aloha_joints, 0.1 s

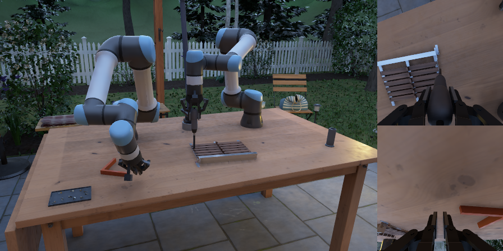R joints -18 32 91 88 86 5, 582 -429 58, -52 24 -82, -40 -91 -1, 11. L joints 45 21 83 105 90 26, 420 -124 223, 2 0 -100, -32 -95 -1, 34. Camera 1639 -569 612, -90 31 -32, 32 95 1
[0.783, 0.373, 1.447, 1.834, 1.578, 0.461, 0.40, -0.310, 0.557, 1.588, 1.538, 1.509, 0.081, 0.13]

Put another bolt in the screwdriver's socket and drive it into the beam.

[0.778, 0.348, 1.510, 1.861, 1.581, 0.440, 0.29, -0.368, 0.493, 1.662, 1.721, 1.572, -0.003, 0.09]
